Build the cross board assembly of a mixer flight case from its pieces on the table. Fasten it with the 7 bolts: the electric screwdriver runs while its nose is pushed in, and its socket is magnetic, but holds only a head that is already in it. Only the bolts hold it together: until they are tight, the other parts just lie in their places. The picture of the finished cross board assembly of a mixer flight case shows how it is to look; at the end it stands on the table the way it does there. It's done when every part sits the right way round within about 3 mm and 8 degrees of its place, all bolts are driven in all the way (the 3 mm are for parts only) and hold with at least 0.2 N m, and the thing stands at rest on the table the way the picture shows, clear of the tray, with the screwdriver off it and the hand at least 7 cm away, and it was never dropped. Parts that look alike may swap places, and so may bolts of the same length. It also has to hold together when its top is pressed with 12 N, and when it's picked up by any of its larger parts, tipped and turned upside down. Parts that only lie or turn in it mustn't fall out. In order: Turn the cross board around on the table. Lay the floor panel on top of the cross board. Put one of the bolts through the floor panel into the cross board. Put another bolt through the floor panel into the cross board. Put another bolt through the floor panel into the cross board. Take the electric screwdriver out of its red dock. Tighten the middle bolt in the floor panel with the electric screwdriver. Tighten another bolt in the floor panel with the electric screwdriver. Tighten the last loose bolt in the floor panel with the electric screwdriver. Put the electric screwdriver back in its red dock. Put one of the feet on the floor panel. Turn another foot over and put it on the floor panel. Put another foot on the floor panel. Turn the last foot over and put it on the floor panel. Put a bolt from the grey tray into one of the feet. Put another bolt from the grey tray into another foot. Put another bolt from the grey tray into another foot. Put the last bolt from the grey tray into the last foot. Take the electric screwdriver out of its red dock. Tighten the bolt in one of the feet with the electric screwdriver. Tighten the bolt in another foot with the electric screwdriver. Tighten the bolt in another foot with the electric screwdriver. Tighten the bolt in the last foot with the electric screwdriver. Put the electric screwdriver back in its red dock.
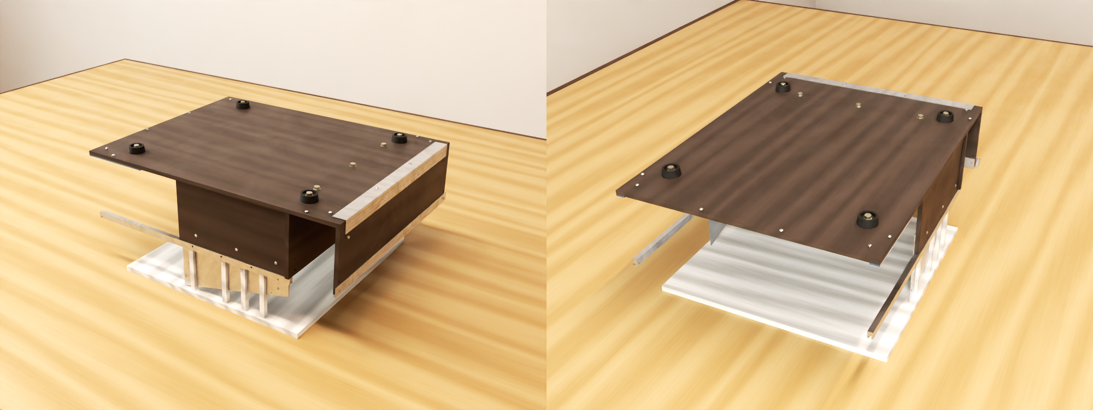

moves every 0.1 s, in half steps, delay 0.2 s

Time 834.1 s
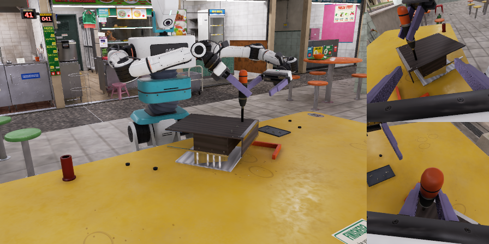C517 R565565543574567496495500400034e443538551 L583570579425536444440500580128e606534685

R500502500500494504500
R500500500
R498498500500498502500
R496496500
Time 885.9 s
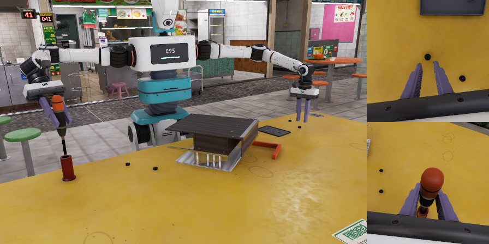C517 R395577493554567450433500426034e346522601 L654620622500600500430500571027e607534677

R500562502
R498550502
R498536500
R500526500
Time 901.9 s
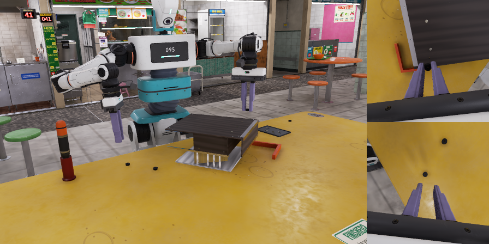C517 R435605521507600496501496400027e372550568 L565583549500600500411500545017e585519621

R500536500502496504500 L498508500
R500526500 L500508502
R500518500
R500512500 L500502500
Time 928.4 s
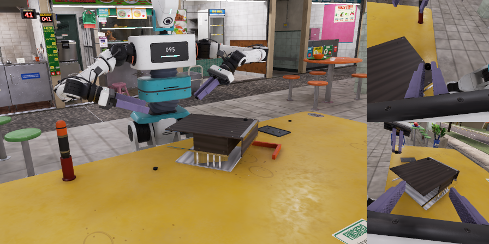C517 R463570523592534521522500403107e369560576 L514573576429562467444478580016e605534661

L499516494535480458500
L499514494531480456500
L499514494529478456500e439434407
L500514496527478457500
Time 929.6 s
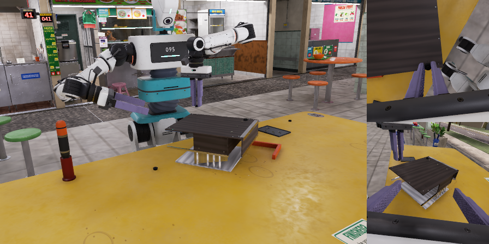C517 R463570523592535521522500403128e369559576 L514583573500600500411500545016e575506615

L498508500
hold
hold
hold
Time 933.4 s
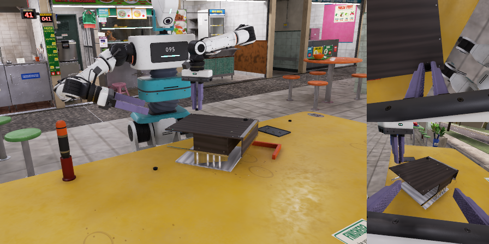C517 R463570523592535521522500403128e369559576 L514587573498600501411498545016e576510615

L498516498
L498514500
L500510500
L502506500
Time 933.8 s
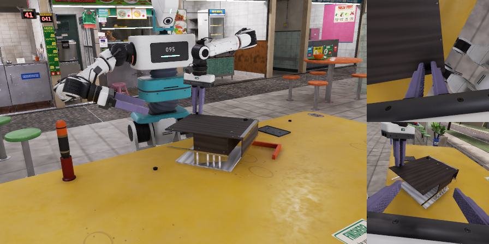C517 R463570523591535521522500403128e369559576 L514591572493600504411492545016e577513615

L502506500
hold
L500502500
L500504500
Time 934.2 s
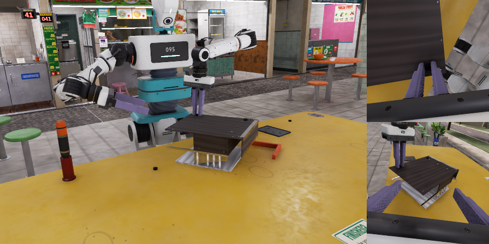C517 R463570523591535521522500403128e369559576 L514593572493600504411493545016e578514615

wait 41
L500504500500500500514
L500504500500500500511
hold
hold
hold
hold
L500496500
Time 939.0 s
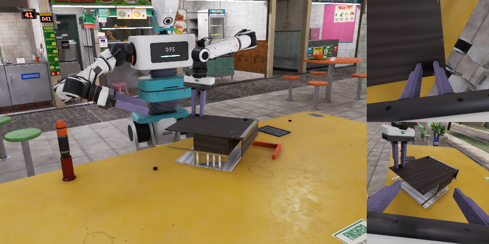C517 R463570523591535521522500403128e369559576 L514593572493600504411492545027e578514615

L502482500
L513474507
L537480522500502500500
L561492537500504500500e548490549
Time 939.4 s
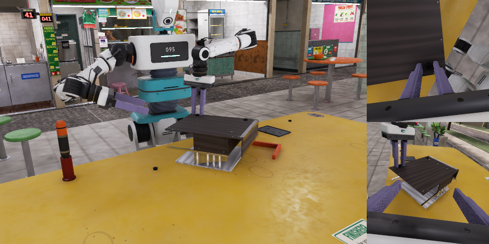C517 R463570523591535521522500403128e369559576 L514591573493600503411493545027e578514615

L580504547500506500500
L588512550500506498500
L590518550500506498500
L590520550500506498500
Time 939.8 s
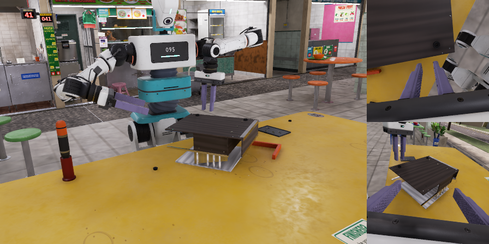C517 R463570523591535521522500403128e369559576 L528590581494600503413493548027e587512625

L589520552500506498500
L589520552500506498500
L587522552500506498500e533512589
L585522552502506498500
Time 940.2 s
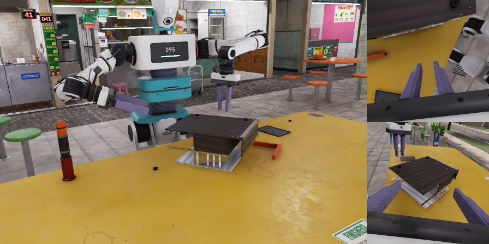C517 R463570523591535521522500403128e369559576 L548594592495600502415494552027e600515644

L583520551500506498500
L585522550500506498500
L586520550500506498500
L590518550500506498500
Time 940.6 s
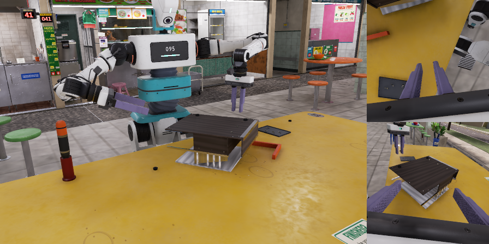C517 R463570523591535521522500403128e369559576 L564598602495600502417495556027e606519664

L589516552500506498500
L589516554500506498500
L589516552500506498500
L588516550500506498500
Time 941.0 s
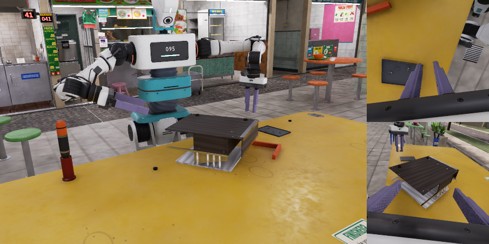C517 R463570523591535521522500403128e369559576 L586602614496600501420496560027e606523683

L588516550500506498500
L588518550500506498500
L588518548500506496500
L588520548500506496500e489512527
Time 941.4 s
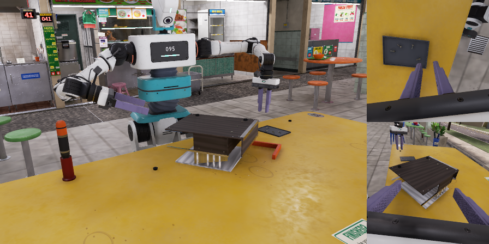C517 R463570523591535521522500403128e369559576 L605606626497600501423497563027e603526697

L588520548500506498500
L586520550500506498500
L587518552
L585522550500506496500
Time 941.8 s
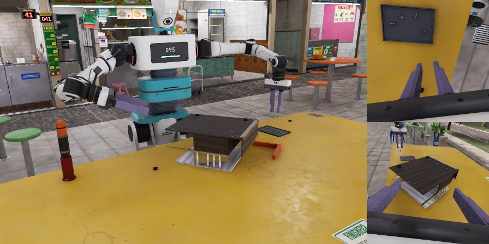C517 R463570523591535521522500402128e369560576 L625610636498600500426498567027e601528704

L580522547500506496500
L571520542500506498500
L556516534500504498500
L539514524
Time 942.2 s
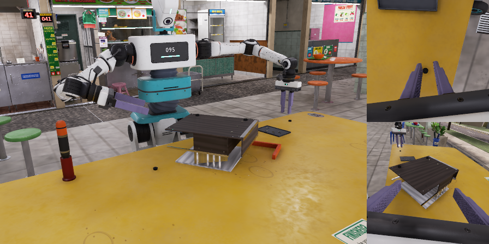C517 R463570523591535521522500402128e369559576 L642615647499600500428500570027e600528705

L526512515502502498500
L517510508
L509510505500500498500
L502510502
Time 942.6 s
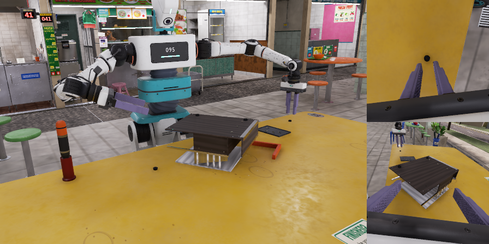C517 R463570523591535521522500402128e369559576 L650618652500600500430500572027e601528703

L500508500
L502504498
hold
L500500500
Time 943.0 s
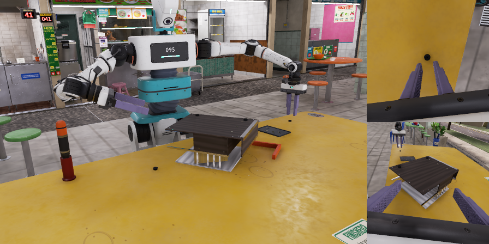C517 R463570523591535521522500403128e369559576 L651620652500600500430500571027e601528703

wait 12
L496506496
L491514491
L487520489
L487522491
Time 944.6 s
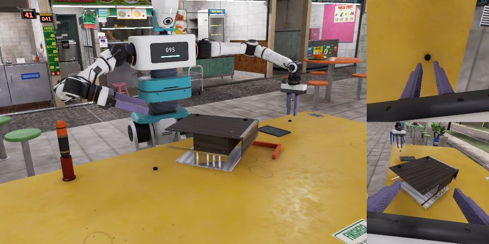C517 R463570523591535521522500403128e369559576 L651620652500600500430501571027e602528702

L491522495
L498518496
L500512498
L500508498
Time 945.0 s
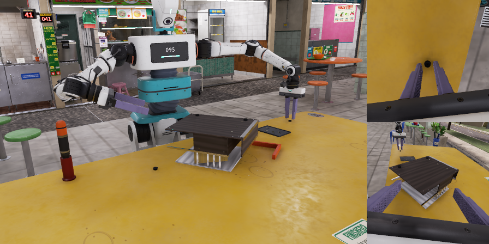C517 R463570523591535521522500403128e369559576 L648625650500600500430500571027e602529701

L500506498
L500506500
hold
L500502500
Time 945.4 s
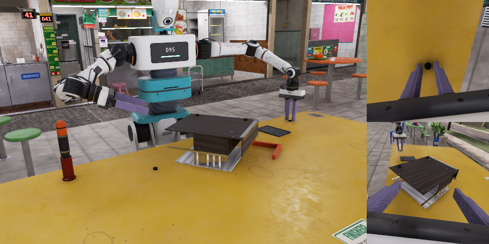C517 R463570523591535521522500403128e369559576 L648627649500600500430500571027e602529700

hold
hold
L500500502500500500485
hold
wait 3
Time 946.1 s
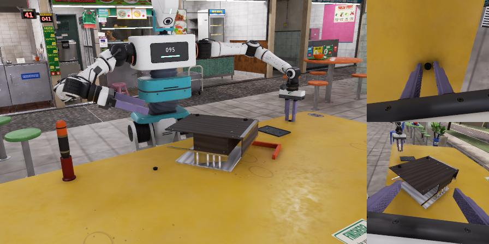C517 R463570523591535521522500403128e369559576 L648627650500600500430501571027e602529700

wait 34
L500494500
L500484500
L500474500
L500468498
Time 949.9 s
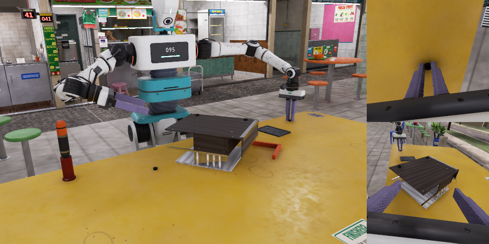C517 R463570523591535521522500403128e369559576 L648627650500600500430500571016e602529700

L500474500
L500482500
hold
L500498500
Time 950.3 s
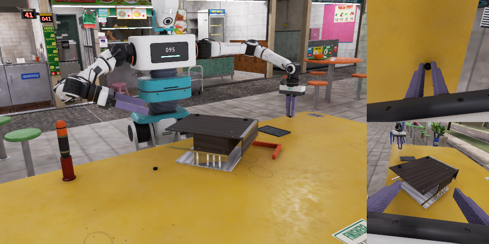C517 R463570523591535521522500403128e369559576 L648621650500600500430501571016e602528702

hold
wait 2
B503500498
R492500501500502500500 L499500488500502500500 B513500488
R476500499500504500500 L498500466500506500500 B529499475
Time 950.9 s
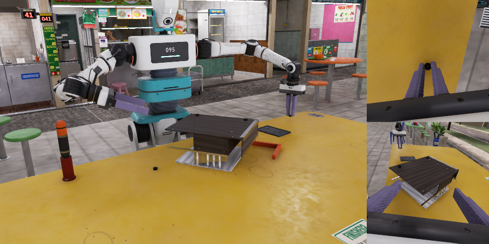C517 R463570523591535521522500402128e369559576 L648620649500600500430501571016e602528703

R460504499500508500500 L497500442502508500500 B543499463
R458506501502510500500 L495502438502508500500 B549498458
R470500506 L495500456502508500500 B547498459
L496498486500504500500 B539499467
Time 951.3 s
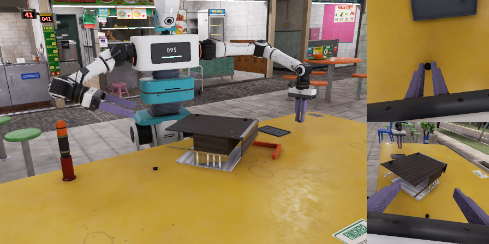C517 R451570512593535509509500400128e363557576 L651620614500600499440500580016e610529679

R510500499500498500500 L504500518498496500500 B524500479
R534498494498494500500 L512500547498492500500
R541496493498490500500 L513498561498490500500
R536496494500492500500 L510498553498492500500
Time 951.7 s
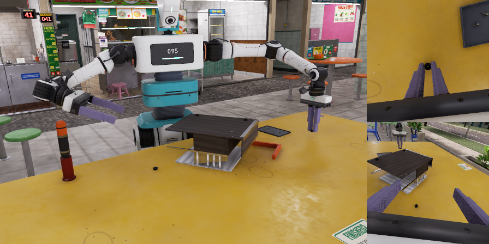C517 R443571500594535500500500400128e360556574 L651621583500600501447499585016e617529645

R521502493500496500500 L505502528500496500500
R510504497500498500500 L503500510
hold
hold
